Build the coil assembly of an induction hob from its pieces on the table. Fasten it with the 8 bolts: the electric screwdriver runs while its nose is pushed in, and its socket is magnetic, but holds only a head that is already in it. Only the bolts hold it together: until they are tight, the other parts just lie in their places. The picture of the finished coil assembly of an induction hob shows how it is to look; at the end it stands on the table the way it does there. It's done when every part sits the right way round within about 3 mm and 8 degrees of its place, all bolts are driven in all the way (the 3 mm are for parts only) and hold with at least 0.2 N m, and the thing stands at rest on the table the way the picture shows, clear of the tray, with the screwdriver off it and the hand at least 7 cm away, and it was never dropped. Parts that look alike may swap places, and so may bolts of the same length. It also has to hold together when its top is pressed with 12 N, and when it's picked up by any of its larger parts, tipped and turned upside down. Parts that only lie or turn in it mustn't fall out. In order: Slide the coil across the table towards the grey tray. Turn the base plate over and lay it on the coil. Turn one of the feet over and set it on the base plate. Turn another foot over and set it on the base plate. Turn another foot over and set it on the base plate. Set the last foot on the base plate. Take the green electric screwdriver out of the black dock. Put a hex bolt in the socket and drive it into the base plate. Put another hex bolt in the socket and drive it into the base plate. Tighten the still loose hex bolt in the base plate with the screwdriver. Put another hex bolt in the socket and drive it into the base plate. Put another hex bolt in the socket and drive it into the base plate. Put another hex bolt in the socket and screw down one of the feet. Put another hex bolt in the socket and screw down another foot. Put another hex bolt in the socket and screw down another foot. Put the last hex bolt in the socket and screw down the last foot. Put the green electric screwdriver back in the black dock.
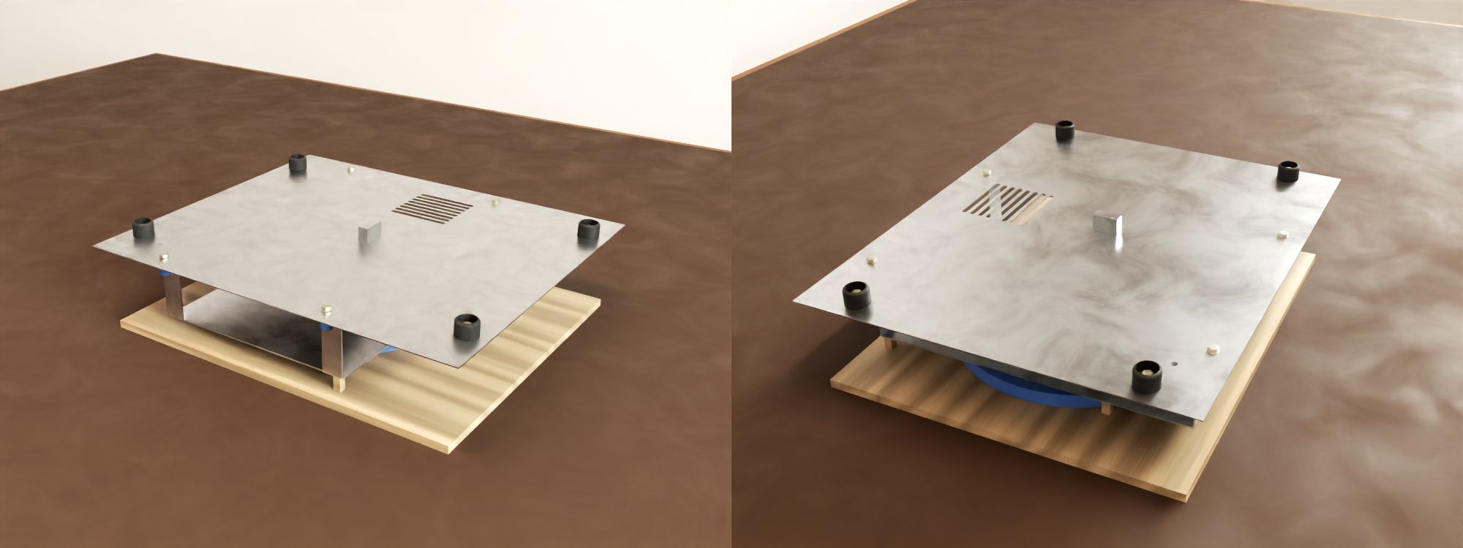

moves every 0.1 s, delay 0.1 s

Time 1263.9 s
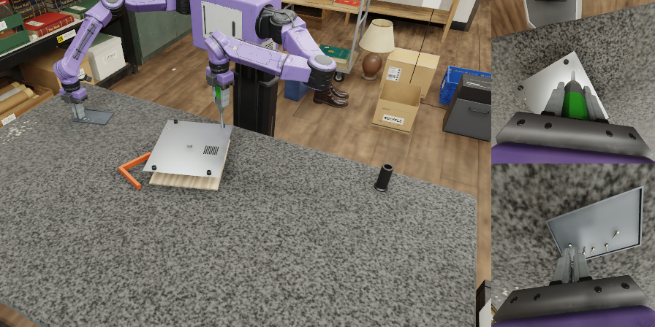C541 R328730585498600496596501471009e369629644 L482682540501600502569500428033e563639518

R499504499 L446488524e433496489
R500503500 L444487524
R500502500500500500497 L443486525e432494500
L443486526
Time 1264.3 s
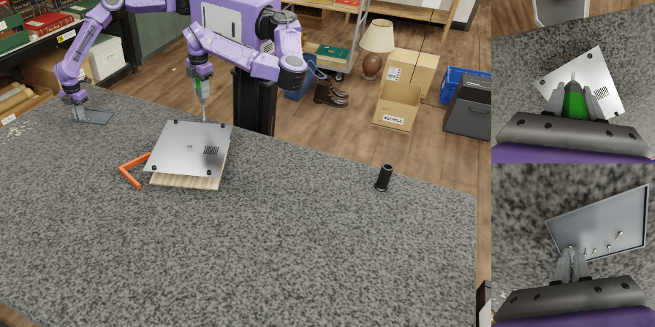C541 R328731584498600496596501471009e369630644 L463678548502600502569500427033e540639514

R500501500500500500497 L442487527e435491511
L441487528
L440488528e438491522
Re500501500 L439487527
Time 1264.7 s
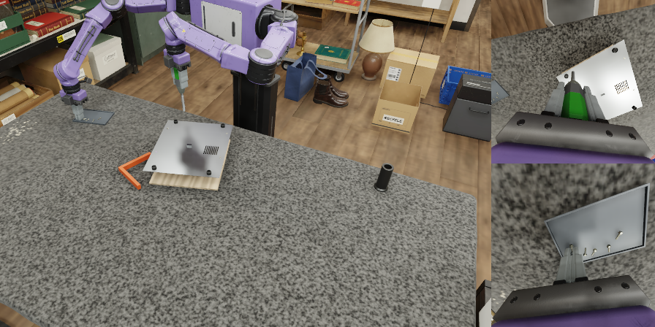C541 R328731584498600496596501471002e369630643 L443674558502600501569500427033e517635517

L440487526
L444488525e449492532
L449488524
L455491522e461495533
